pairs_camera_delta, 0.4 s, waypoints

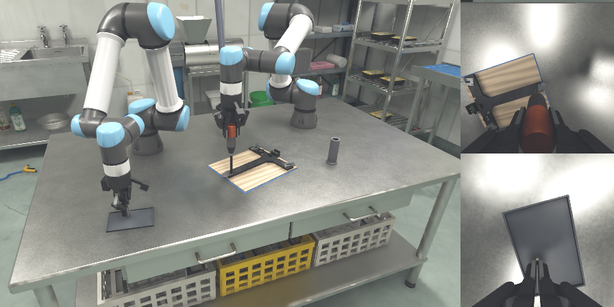R -347 184 1064, 0 88 48, -5 48 -88, 2. L 4 -81 1190, 1 89 46, -94 17 -30, 35. Camera 700, 0 -88 -48

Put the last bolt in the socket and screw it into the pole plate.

R: position x=+30 y=-37 z=+10 rotation rx=+3.2 ry=-0.3 rz=-9.3 grip=-2 | L: position x=+0 y=+3 z=+2 rotation rx=-0.2 ry=+0.0 rz=+0.0 grip=-35
